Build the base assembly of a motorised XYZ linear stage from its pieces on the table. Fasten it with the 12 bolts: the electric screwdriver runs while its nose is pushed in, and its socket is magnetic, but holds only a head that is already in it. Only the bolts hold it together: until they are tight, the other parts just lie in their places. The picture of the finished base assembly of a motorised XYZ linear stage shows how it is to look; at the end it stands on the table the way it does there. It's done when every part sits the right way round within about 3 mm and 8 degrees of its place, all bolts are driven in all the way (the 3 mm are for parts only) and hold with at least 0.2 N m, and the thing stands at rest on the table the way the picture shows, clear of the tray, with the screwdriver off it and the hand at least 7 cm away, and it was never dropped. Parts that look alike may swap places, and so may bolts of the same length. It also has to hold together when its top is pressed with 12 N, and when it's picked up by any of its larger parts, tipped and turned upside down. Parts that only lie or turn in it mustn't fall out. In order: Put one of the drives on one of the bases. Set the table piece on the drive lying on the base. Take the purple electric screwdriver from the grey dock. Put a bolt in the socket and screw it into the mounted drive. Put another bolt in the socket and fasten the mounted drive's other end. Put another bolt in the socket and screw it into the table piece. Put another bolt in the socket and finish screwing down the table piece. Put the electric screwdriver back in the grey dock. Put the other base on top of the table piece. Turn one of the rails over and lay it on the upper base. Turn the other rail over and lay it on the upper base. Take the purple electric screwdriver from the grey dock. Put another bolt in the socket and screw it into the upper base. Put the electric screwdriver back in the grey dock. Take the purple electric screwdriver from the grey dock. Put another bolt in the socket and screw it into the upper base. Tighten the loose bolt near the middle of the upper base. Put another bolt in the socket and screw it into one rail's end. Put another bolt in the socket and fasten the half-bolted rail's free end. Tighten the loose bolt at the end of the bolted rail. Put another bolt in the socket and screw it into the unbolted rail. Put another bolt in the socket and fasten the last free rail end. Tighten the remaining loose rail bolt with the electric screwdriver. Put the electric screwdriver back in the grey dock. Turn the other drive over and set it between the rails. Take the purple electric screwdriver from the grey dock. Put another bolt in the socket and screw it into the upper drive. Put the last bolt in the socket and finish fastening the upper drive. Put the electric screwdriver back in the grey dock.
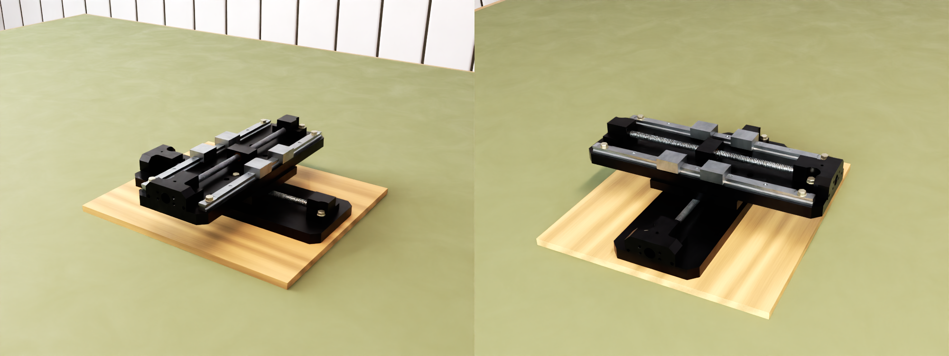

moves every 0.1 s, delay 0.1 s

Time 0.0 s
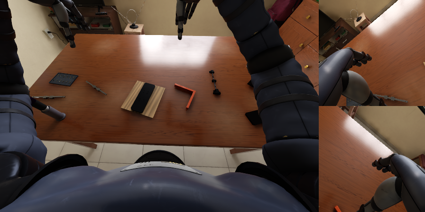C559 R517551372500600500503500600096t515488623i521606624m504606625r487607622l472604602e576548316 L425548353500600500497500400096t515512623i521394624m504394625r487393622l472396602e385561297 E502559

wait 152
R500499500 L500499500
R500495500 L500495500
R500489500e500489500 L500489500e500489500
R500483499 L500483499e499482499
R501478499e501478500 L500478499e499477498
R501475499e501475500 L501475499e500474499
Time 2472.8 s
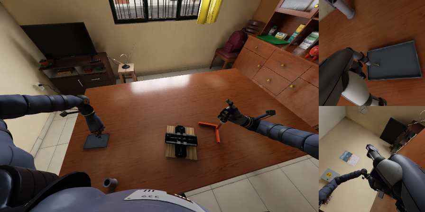C550 R576607325413474457458493590000t564597578i521535577m505533572r489531567l473537570e624572265 L397658331489597519452478585056t515502624i515405626m506457574r490460566l479461559e375553290 E509550

hold
hold
hold
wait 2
L502501498499503501500t500495500i500505499
L506506493495512503500t501490495i500511490e506507508
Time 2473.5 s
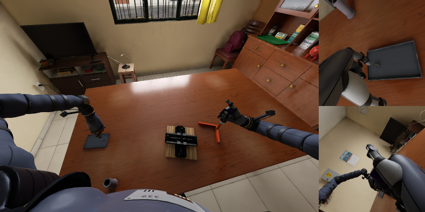C550 R576608325413474457458493590000t564597578i521535577m505533572r489531567l473537570e624573265 L397659330489598519452478585056t515502624i515405626m506457574r490460566l479461559e375553290 E509550

L510510489492520505500t500487488i500511488e510514513
Re499498501 L511511489491522505500t501488483i501511484e512516514
L511510489491522505500t500491487i501510490e513516514
L511511487491522505500t501488493i501511495e515517514
L512511488491522506500t501490498i501509499
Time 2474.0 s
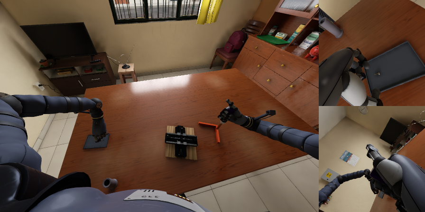C550 R576608325413474457458493590000t564597578i521535577m505533572r489531567l473537570e625572265 L402663324486599509487489599028t516484608i516425608m506457574r490460566l479461559e380559296 E509550

L511510490493519505500t501489499i501512500e514515512
L508509491494515504500i501511500
L505504494496510502500t501495500i501505500
L503502497497506501500t501495500i501504500
L501501497499503501500t500498500i500502499
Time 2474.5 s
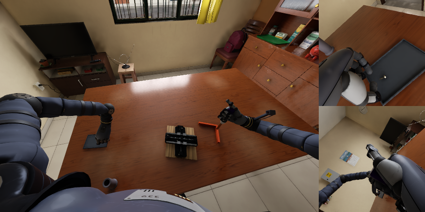C550 R576607325413474457458493590000t564597578i521535577m505533572r489531567l473537570e624572265 L406667320482598503515500599008t517471606i518438608m506457574r490460566l479461559e386566302 E509550

L500500499t500499497i501509496m500500499r500500498l500500499
L500500500500500500500t501491494i503514492m500500497r500500497l500500497
Lt502488493i503514492m500500497r500500497
Lt501492497i500505497m500500497r500500497l501500497
Lt499503503i497490506m500500503r500500502l500500502
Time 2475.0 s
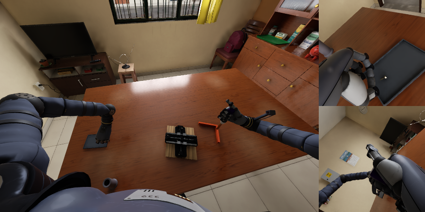C550 R576608325413474457458493590000t564597578i521535577m505533572r489531567l473537570e625572265 L407668320481598502518501598000t518462602i521450603m506457571r490460563l479461557e387566303 E509550

Lr500500502l500500502
Lt499504504i498492504m500500502l500500503
Lt500502502m500500501r500500502
hold
hold
hold
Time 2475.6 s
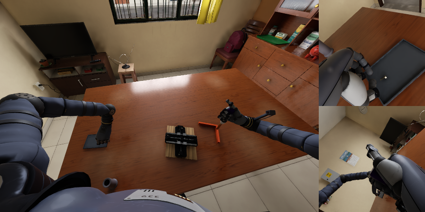C550 R576608325413474457458493590000t564597578i521535577m505533572r489531567l473537570e625572265 L407668320481598502518501598002t518466606i518441608m506457574r490460566l479461559e387566303 E509550

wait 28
L498502500
L493509500500499500500
L490515501501498499500
L492514501501498499500
L496511501
L499508500
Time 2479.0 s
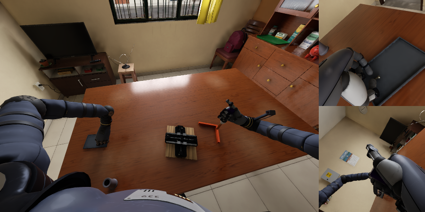C550 R576608325413474457458493590000t564597578i521535577m505533572r489531567l473537570e625572265 L404673320482598502515500599002t518466606i518441608m506457574r490460566l479461559e388569302 E509550

L499506500
hold
L500501500
hold
hold
hold
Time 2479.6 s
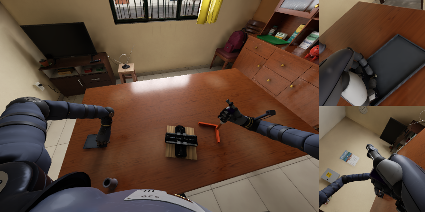C550 R576608325413474457458493590000t564597578i521535577m505533572r489531567l473537570e625572265 L403675320482598503515500599002t518465606i518441608m506457574r490460566l479461559e389570303 E509550

hold
Lt500501501
hold
hold
Lt499501501
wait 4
L500501500
L499502500
hold
Lt500498499i500503499m500500499r500500499l500500499
Lt501495498i501505498m500500497r500500497l500500497
Lt501494497i501506497
Li501504498m500500497r500500497
Lt500497499m500500497r500500497l501499498
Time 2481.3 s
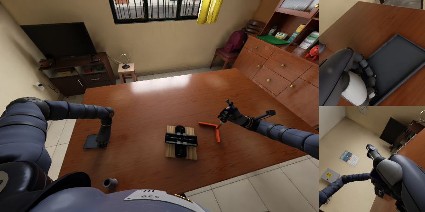C550 R576608325413474457458493590000t564597578i521535577m505533572r489531567l473537570e625572265 L403676320482598503515500599000t518461604i519446605m506457571r490460563l479461557e389570303 E509550

L500500500t500498500m500500497l501499498
L500501500i500502500m500500497r500500497l501499498
Lt500498500i500503500m500500497r500500497l500500498
Li500502500m500500497l500500498
Lt500497499i500503499m500500497r500499497l500500498
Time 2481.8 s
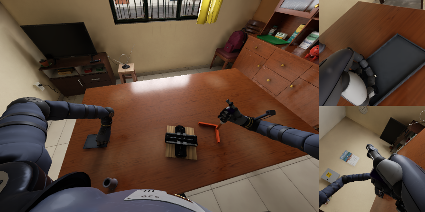C550 R576608325413474457458493590000t564597578i521535577m505533572r489531567l473537570e625572265 L403676320481598502515500599000t518460604i519446606m507457567r490460559l479460554e389571303 E509550

L500502500l500499498
Lt500496499i500504499m500499498
Lr499499499
L500501500i501504499m500499499l500499499
Lm500499499r500499499
L500502500i501504498r500498499
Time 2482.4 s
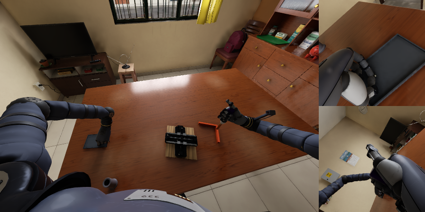C550 R576608325413474457458493590000t564597578i521535577m505533572r489531567l473537570e624572265 L403676320481598502515500599000t518460605i519446607m507456563r490458557l479459551e389571303 E509550

R500499500
hold
hold
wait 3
Le485541465
hold
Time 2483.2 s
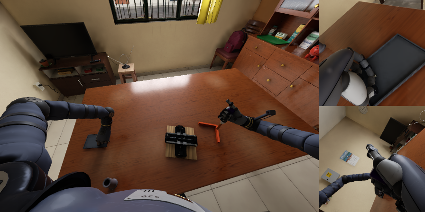C550 R577607325413474457458493590000t564597578i521535577m505533572r489531567l473537570e624572265 L403676320481598502515500599000t518460605i519446607m507455562r490457556l478458551e389571303 E509550

L494501499
L493498499
L498494501
L500490501t501496498
L500489500
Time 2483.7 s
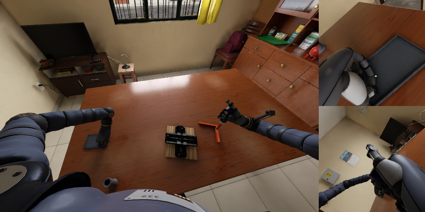C550 R577608325413474457458493590000t564597578i521535577m505533572r489531567l473537570e625573265 L403675320482598502515500599000t518460605i519447607m507455562r490457556l478458551e385581294 E509550

L500492499
L500495500
hold
hold
hold
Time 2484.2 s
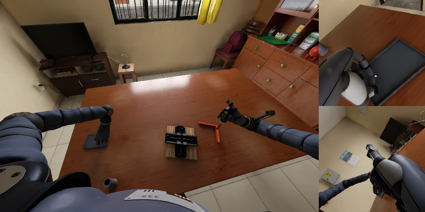C550 R577608325413474457458493590000t564597578i521535577m505533572r489531567l473537570e625573265 L403671320482598503515500599000t518460605i519447607m507455562r490457556l478458551e383579293 E509550

hold
hold
hold
L499500500500498500500
L499500500500492500500
L499500500500488500500
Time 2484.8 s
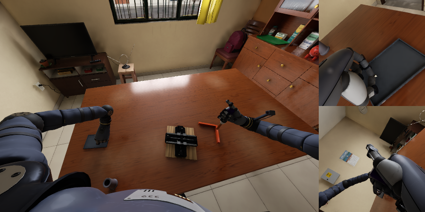C550 R577608325413474457458493590000t564597578i521535577m505533572r489531567l473537570e624573265 L403672320482598502513500599000t518460605i519447607m507455562r490457556l478458551e383579293 E509550

L499500500500486500500
L499501500500486500500
L498501501500486500500
L499500501500486500500
L499500501500486500500
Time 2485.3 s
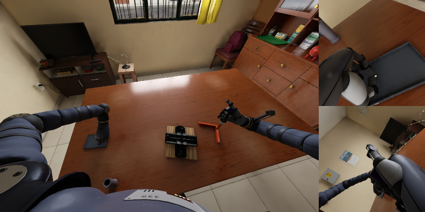C550 R577608325413474457458493590000t564597578i521535577m505533572r489531567l473537570e624573265 L403672321481598497487500599000t518460605i519447607m507455562r490457556l478458551e383580292 E509550

L498500501500486500500
L498500501500486500500
L498501500500486500500
L498501500500486500500
L498500501500486500500
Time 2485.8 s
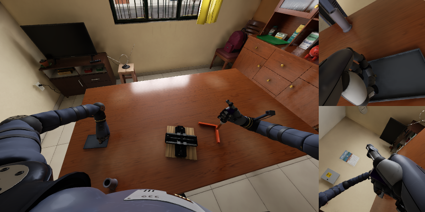C550 R577608325413474457458493590000t564597578i521535577m505533572r489531567l473537570e624573265 L402672321483598492462501592000t518460605i519447607m507455562r490457556l478458551e382580291 E509550

L498500500500486500500
L498500500500487500500
L498500500501487500500
L498500500500486500500
L498500500500486500500e496496497
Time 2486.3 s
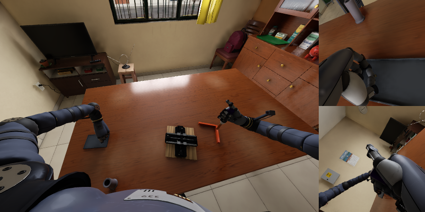C550 R577608325413474457458493590000t564597578i521535577m505533572r489531567l473537570e624573265 L401672321485598488440500580000t518460605i519447607m507455562r490457556l478458551e380580289 E509550

L498500501500486500500
L499500501500486500500
L499500500500486499500
L498500501501486500500
L498500501500486500500
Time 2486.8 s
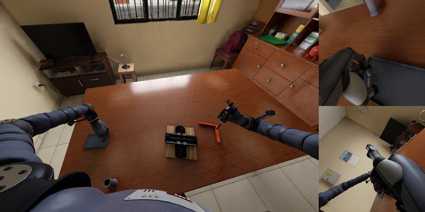C550 R577608325413474457458493590000t564597578i521535577m505533572r489531567l473537570e624573265 L400672321489598484421501561000t518460605i519447607m507455562r490457556l478458551e378579286 E509550

L498500500500486500500
L498500500500486500500
L498500500500486500500
L498500500500486500500
L498500501501486500500
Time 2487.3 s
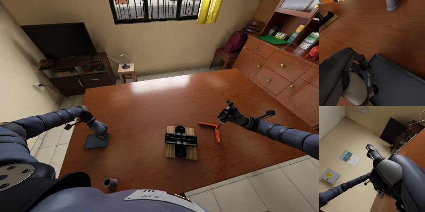C550 R577608325413474457458493590000t564597578i521535577m505533572r489531567l473537570e624573265 L400672321492598482409500541000t518460605i519447607m507455562r490457556l478458551e376578283 E509550

L498500500501487500500
L498500500500487500500
L498501500500487499500
L498505500500488499500
L499506500500491500500
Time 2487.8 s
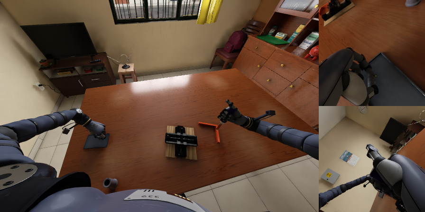C550 R577608325413474457458493590000t564597578i521535577m505533572r489531567l473537570e624573265 L399673322498598481401501514000t518460605i519447607m507455562r490457556l478458551e373577279 E509550

L500504499
hold
hold
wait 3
L500501500
L500503500
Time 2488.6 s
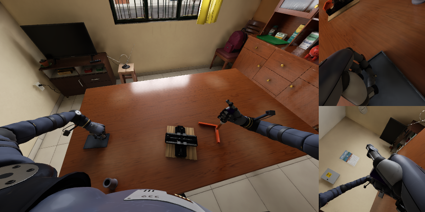C550 R577608325413474457458493590000t564597578i521535577m505533572r489531567l473537570e625573265 L399674322499598480400500509000t518460605i519447607m507455562r490457556l478458551e373577278 E509550

L500504500
L500504500
hold
L500501500i500503498
Lt500499499i500502499
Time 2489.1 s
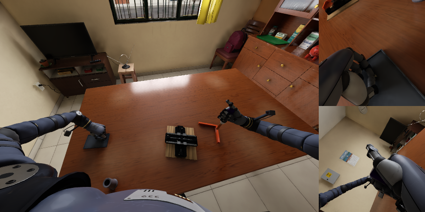C550 R577608325413474457458493590000t564597578i521535577m505533572r489531567l473537570e624573265 L399676322499598480400501509000t518460605i519447607m507455562r490457556l478458551e374578278 E509550

Lt500501500i500499500
Lt500502500i500498500
Lt500502500
Li500498500m500501503r500501502l500501501
Lt500502501i500497501m500501506r500504504l501503503
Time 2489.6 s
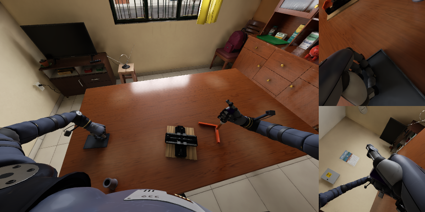C550 R577608325413474457458493590000t564597578i521535577m505533572r489531567l473537570e624573265 L399676322499598480400500509000t518462605i519445607m507455562r490457556l478458551e374579278 E509550

Lt500504501i499496501r500501505l500501504
Li499496501m500500506r500501503l500501503
Lt500503501m500500505r500500502
Lt499502501m500501503r500500502l500500502
Lt499502501m500500502r500500502
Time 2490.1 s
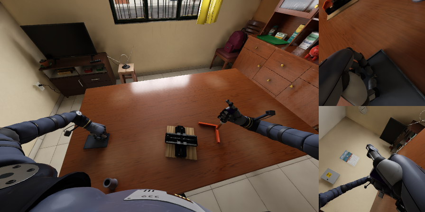C550 R577608325413474457458493590000t564597578i521535577m505533572r489531567l473537570e624573265 L399676322499598480400500509002t518465606i518440608m507456572r490459561l478460555e373579278 E509550

Li499499500r500500502
L500496500i500499500r500500502l500500502
L500491502t500502501i500501500r500500502
L500486505t500501500i500501500r500500502l501501502
L501484508t500499500m500500501l501501502e498491503
L501487508
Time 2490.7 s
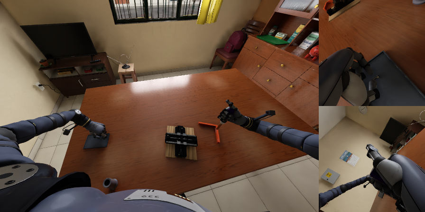C550 R577608325413474457458493590000t564597578i521535577m505533572r489531567l473537570e625573265 L399672323499598480400500509004t517467607i518440608m507456573r490459565l478460558e373577278 E509550

L500491506r500500501
L500496503
L500498501m499500501
hold
Lm500500501
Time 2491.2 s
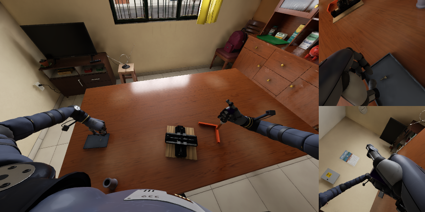C550 R577608325413474457458493590000t564597578i521535577m505533572r489531567l473537570e625573265 L399668326499598480400500509003t517466607i518440608m506456574r490459566l479461559e372574279 E509550

hold
hold
hold
hold
hold
hold
hold
hold
hold
L500500500
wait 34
L500500500500499500500t500500499i500501499
L499500499500494501500i500501500
L498500499501490501500
L498500499501491501500
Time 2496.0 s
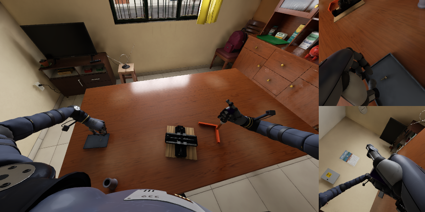C550 R577608325413474457458493590000t564597578i521535577m505533572r489531567l473537570e625573265 L399668325499598480400500506002t517466606i518440607m507456574r490459566l479461559e372574278 E509550

L499500500501494501500t500500501
L500500500500497500500
L500500500
L500500500500500500500
hold
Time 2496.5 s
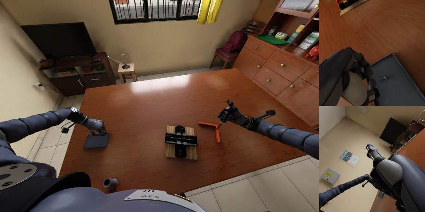C550 R577608325413474457458493590000t564597578i521535577m505533572r489531567l473537570e625573265 L399668325500598481400499496002t517466607i518441608m507456574r490459566l479461559e371573276 E509550

hold
hold
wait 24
L500505495
L499512490500499499500
L499514490
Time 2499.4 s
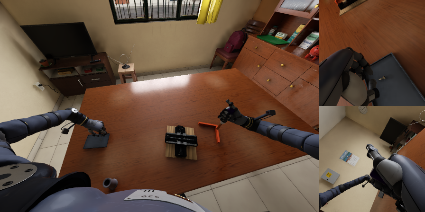C550 R577608325413474457458493590000t564597578i521535577m505533572r489531567l473537570e625573265 L399670324500598481400499496002t517466607i518441608m507456574r490459566l479461559e370573276 E509550

L500513493500499499500
L500510497
L500508499
L500504500
hold
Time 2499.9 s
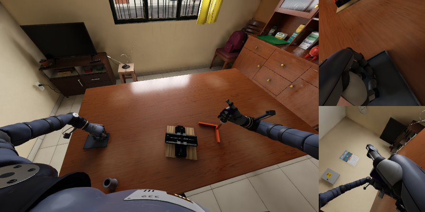C550 R577608325413474457458493590000t564597578i521535577m505533572r489531567l473537570e625573265 L399675322501598481400500494002t517466606i518441608m507456574r490459566l479461559e371576276 E509550

L500501500
hold
hold
hold
Lt500501500i500499500
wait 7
L501501500
Lt500500501
L501502500i499500500
Li500501500
Lt500497499i500503499m500500499r500500499l500500499
Lt500495498i501505498m500500497r500500497l500500497
Lt500494498i501505498l501500497
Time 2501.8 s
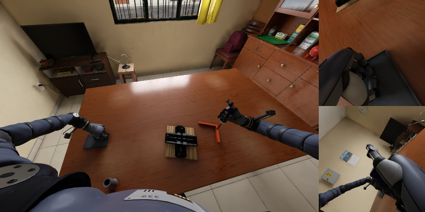C550 R577608325413474457458493590000t564597578i521535577m505533572r489531567l473537570e624573265 L399676322501598481400500494001t518465606i518441607m507456574r490459566l479461559e372576276 E509550

Lm500500497r500500497
L500501500t500497499i500503499m500500497r500500497l501499498
L500502500m500500497l500500498
Lt500498500i500503500m500500497r500500497l500500498
Lm500500497l500500498
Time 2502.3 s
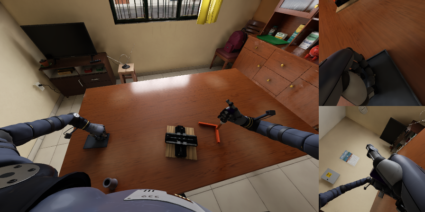C550 R577608325413474457458493590000t564597578i521535577m505533572r489531567l473537570e624573265 L399676322501598481400500494000t518460604i519446605m507456569r490459561l479460555e372577276 E509550

Li500502500m500500497r500499497l500499498
L499503499t500497499i500503499m500500497l500499498
Lt500496499m500500497r500499498l500499498
L499502499m500499498r500499498
Lm500499498l500499499
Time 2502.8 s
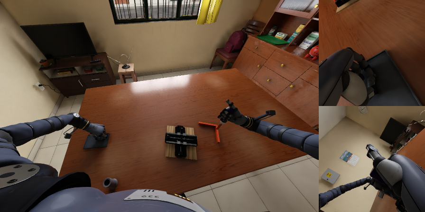C550 R577608325413474457458493590000t564597578i521535577m505533572r489531567l473537570e624573265 L399676322501598481400500494000t518460604i519446606m507456565r490459558l479460552e372577276 E509550

Li501504499r499499499
Lr499499499
hold
L499503499
hold
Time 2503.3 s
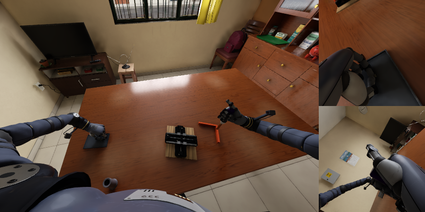C550 R576608325413474457458493590000t564597578i521535577m505533572r489531567l473537570e624573265 L399676322501598481400500494000t518460605i520447607m507455563r490457556l478459551e372577276 E509550

hold
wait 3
Le503532476
hold
L496501497t501496498i500503498
L496498497t501498499i500501499m500500501
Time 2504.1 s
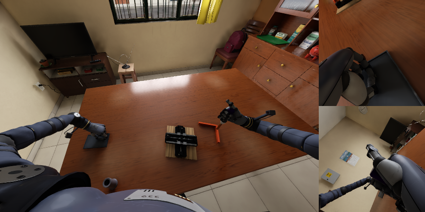C550 R577608325413474457458493590000t564597578i521535577m505533572r489531567l473537570e624573265 L400676323502598481400501495000t518460605i520447607m507455563r490457556l478459551e372582272 E509550

L499494499m500500502r500500501l500500501
L500490500i500502499m500500503r500501502l500501502
L500490500t500496499i500503499m500500501
L500493500i500504498l501500500
L500496499t500495498m500500499r500499499
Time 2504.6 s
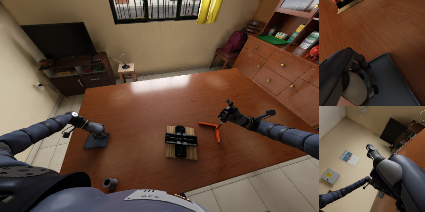C550 R577608325413474457458493590000t564597578i521535577m505533572r489531567l473537570e625572265 L399672322501598481400500494000t518460605i519446607m507455565r490458558l478459553e371582269 E509550

Li501505497m500500499l500499499
L499500500m500500499r500499498l500499499
Lm500500499
hold
hold
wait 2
